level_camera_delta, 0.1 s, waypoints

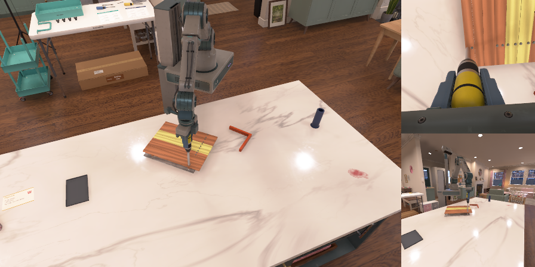R -65 843 798, -1 100 1, 40 0 92, 32. Base. Camera 1047, -1 70 71, 100 1 0

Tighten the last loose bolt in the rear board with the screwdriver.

R500508500499500500490 B500500500
